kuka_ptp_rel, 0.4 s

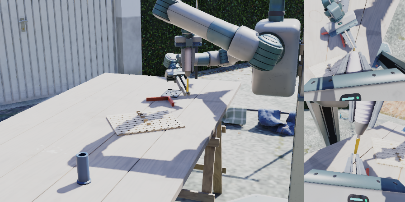R joints 56 46 -63 92 127 -92 91, 481 -171 71, -56 66 -50, 76 65 0, 10. L joints 112 -4 -100 95 -69 77 29, 474 -160 200, 0 0 -100, -91 -40 0, 35. Torso joints 611. Base. Camera -41 1696 618, 34 -89 -29, -94 -35 -2

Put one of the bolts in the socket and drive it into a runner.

L: PTP_REL {A1 0.65, A2 -0.03, A3 0.74, A4 -0.54, A5 0.77, A6 0.82, A7 -0.34}
L: GRIP(0.0)
